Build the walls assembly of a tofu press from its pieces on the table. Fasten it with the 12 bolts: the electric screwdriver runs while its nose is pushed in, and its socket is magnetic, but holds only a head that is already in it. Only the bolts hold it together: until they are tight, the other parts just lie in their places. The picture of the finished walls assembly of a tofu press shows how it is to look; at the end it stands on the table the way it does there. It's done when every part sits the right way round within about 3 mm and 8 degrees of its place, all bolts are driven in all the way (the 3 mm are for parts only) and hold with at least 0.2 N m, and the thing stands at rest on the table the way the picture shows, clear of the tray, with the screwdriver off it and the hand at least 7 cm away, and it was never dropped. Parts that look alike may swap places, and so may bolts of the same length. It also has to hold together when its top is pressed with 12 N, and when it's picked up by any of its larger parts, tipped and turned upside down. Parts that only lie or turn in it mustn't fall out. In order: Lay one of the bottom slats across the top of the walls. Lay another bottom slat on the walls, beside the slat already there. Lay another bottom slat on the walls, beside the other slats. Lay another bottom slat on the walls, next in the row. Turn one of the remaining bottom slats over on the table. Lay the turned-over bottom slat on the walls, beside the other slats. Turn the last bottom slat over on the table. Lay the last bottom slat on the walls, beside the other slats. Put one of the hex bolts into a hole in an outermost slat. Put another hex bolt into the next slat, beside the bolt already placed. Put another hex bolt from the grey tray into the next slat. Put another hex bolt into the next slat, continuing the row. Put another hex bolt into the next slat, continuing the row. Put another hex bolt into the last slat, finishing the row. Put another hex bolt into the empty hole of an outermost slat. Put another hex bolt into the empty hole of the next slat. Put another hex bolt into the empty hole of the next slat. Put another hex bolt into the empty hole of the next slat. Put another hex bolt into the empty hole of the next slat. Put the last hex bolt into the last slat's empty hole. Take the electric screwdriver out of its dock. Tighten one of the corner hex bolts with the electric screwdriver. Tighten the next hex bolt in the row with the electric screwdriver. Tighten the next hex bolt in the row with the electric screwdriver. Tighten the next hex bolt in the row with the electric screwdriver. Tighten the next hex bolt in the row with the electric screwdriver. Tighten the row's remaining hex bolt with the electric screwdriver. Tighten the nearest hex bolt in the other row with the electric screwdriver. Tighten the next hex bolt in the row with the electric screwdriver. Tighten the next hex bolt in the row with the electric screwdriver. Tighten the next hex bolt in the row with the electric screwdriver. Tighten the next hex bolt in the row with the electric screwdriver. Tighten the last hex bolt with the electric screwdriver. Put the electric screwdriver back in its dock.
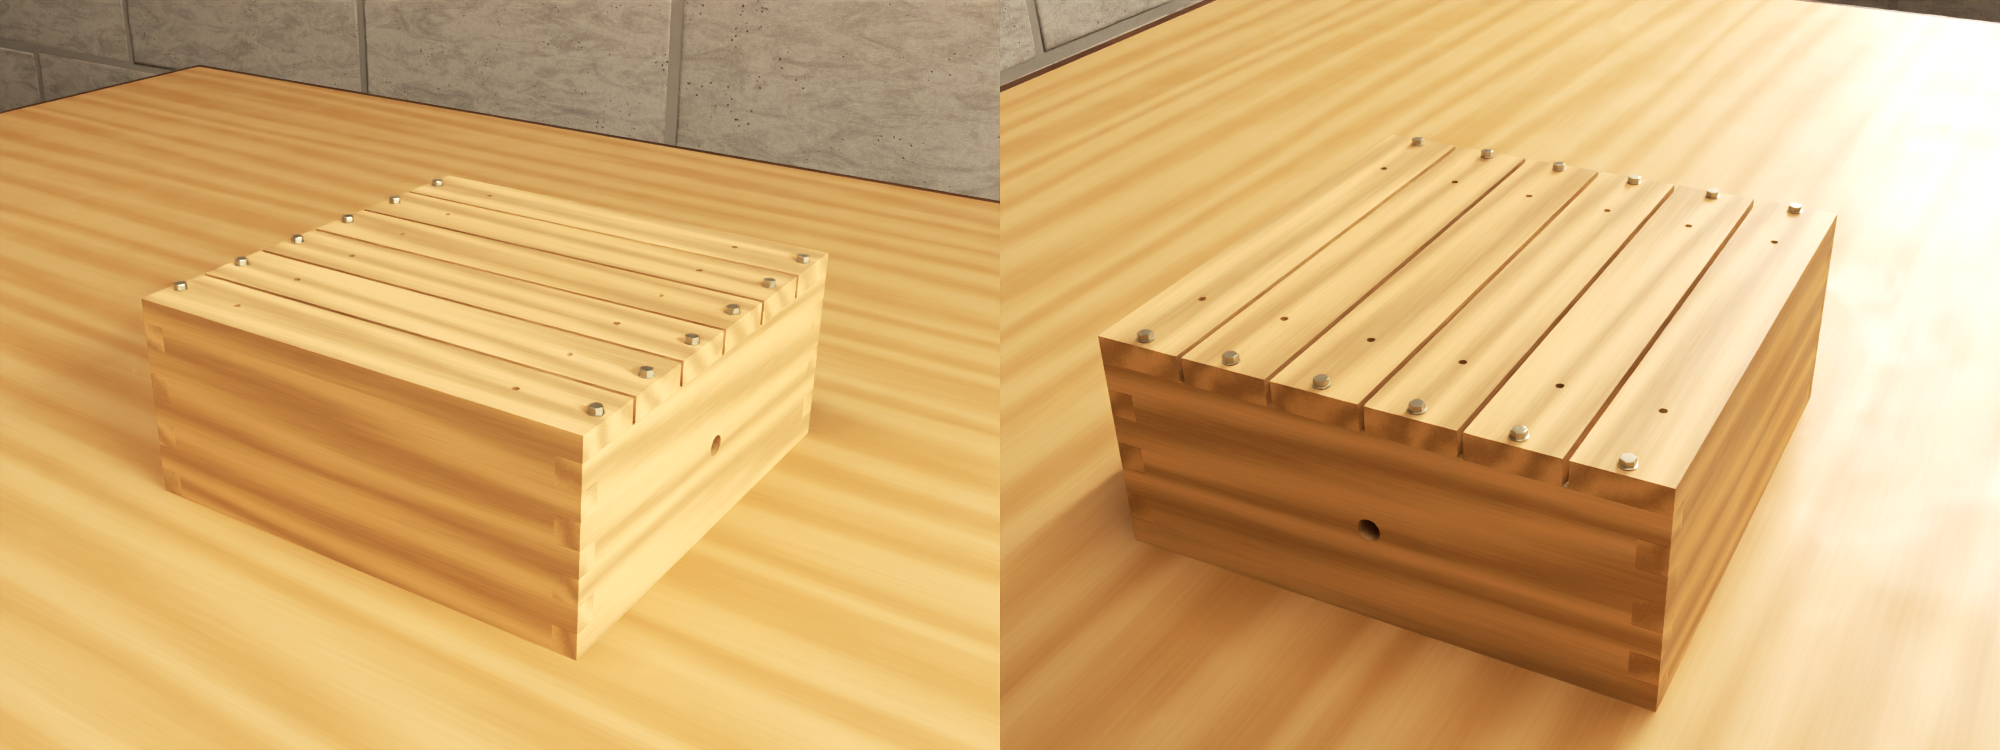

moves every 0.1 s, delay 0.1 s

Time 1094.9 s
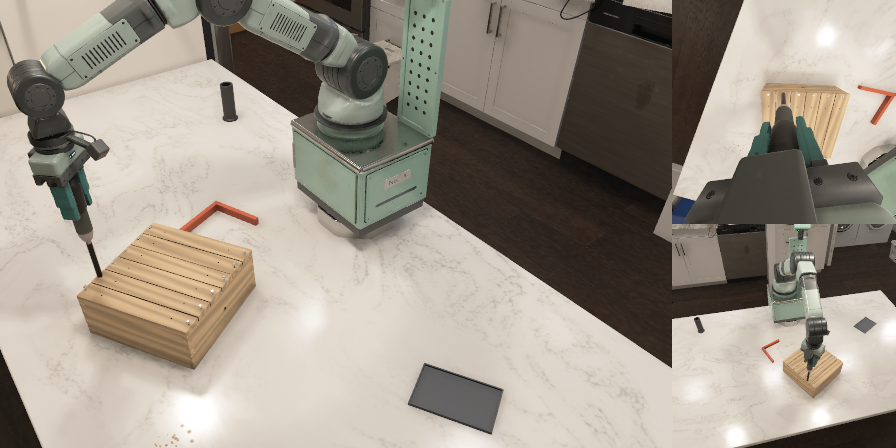C538 R386664465502600500517500598034e451580506

hold
hold
R500506500
hold
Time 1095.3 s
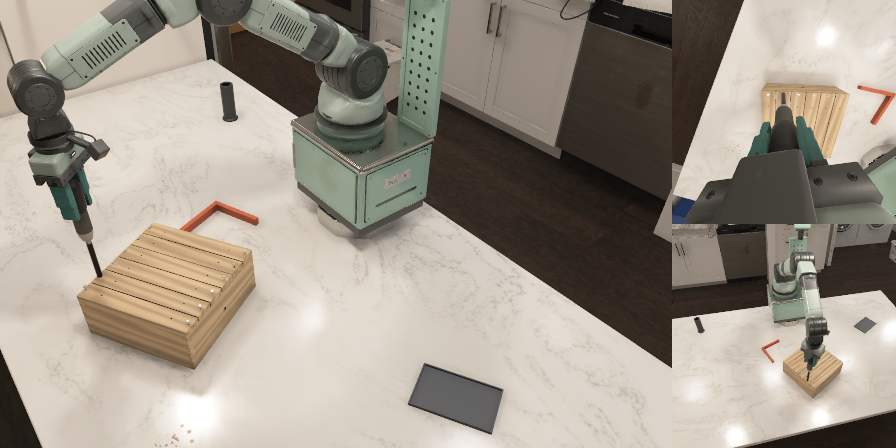C538 R386664465502600500517500598034e451580506

R500505501
hold
hold
hold
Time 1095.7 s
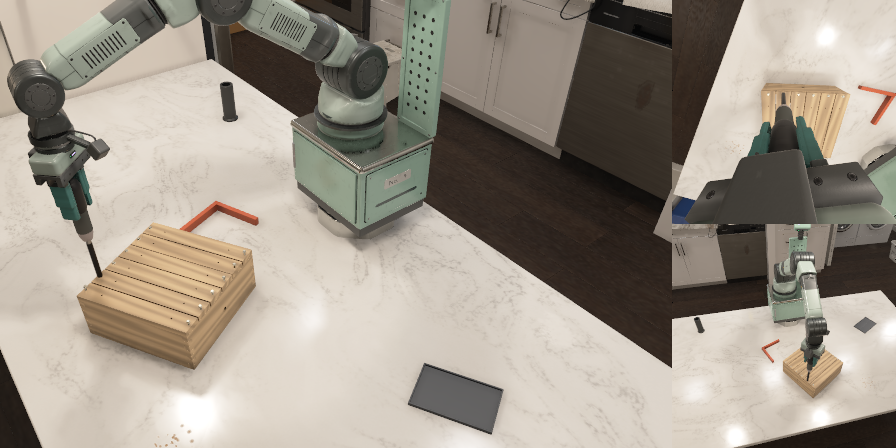C538 R386664465502600499517500598034e451580506

hold
hold
hold
hold
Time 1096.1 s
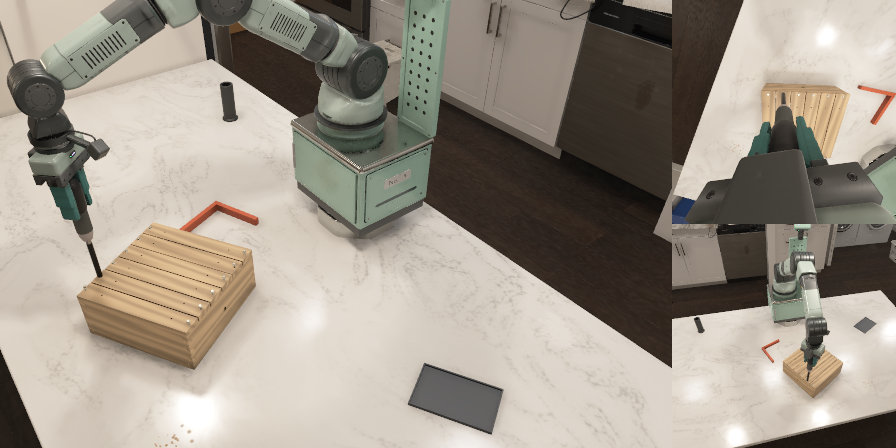C538 R386664465502600500517500598034e451580506

hold
hold
hold
hold
